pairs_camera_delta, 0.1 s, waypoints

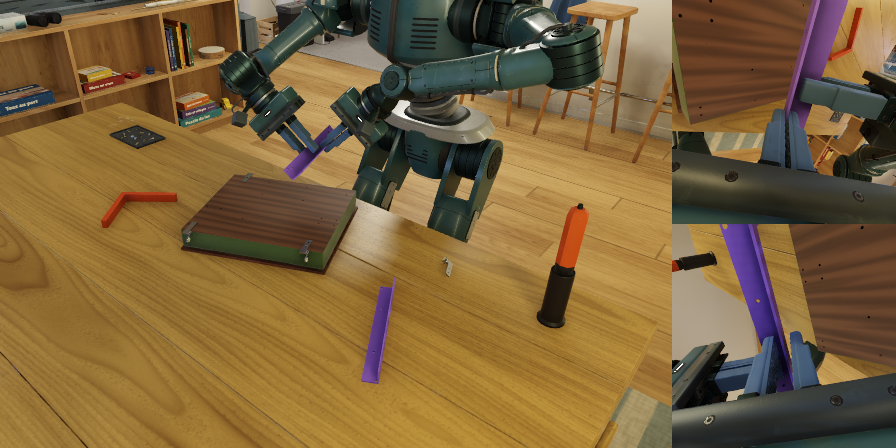R -56 -152 1153, 66 73 16, -66 47 58, 15. L -16 -165 1170, -66 47 59, -66 -73 -16, 2. Base. Camera 661, 0 -85 -52

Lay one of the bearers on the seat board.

R: position x=-1 y=-1 z=+0 rotation rx=-0.8 ry=-0.1 rz=+0.0 grip=-15 | L: position x=+0 y=+1 z=-1 rotation rx=+0.2 ry=-0.2 rz=-0.2 grip=-1 | base forward=+0 left=+0 turn_left=+0.0
